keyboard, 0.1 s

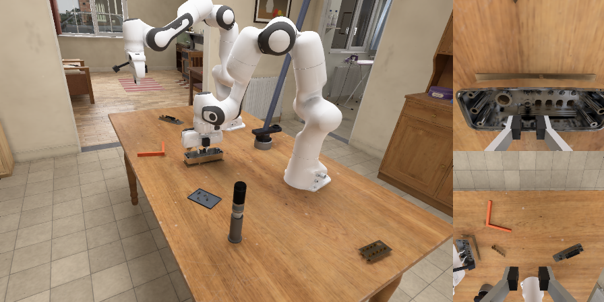R -435 301 1316, 0 100 0, -50 0 87, 24. L -82 567 1112, 0 100 0, 88 0 47, 17. Camera 630, 3 45 89, 100 -6 0

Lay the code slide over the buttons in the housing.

L> a1 r7
